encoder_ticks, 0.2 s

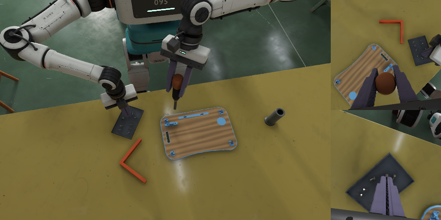R joints 93 52 -108 120 -98 71 -122, 394 -192 31, 5 6 -100, -19 98 5, 2. L joints 121 22 -96 102 -75 76 -135, 456 0 281, 28 -20 -94, -57 -82 0, 35. Torso joints 298. Base. Camera 806 -93 871, -43 7 -90, 16 99 0
3101,2635,824,3414,929,2861,666,2,3425,2303,956,3204,1197,2910,508,35,298,0,0,2048

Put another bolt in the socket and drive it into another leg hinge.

3078,2674,862,3379,1009,2808,683,0,3425,2302,957,3203,1198,2911,507,25,298,0,0,2048
